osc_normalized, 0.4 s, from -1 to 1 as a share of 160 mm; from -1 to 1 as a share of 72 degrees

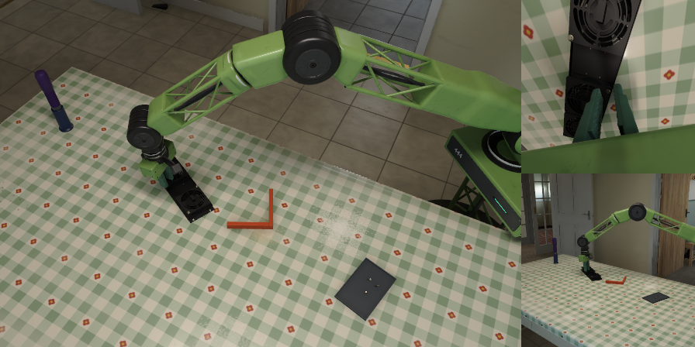R 1052 -253 37, -7 0 -100, 67 74 -5, 20. Base. Camera 1029 597 1084, -19 -60 -78, -95 30 0

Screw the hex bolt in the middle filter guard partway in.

[-0.003, -0.017, 0.003, 0.035, 0.000, 0.494, 0.62, 0.000, 0.000, 0.000]
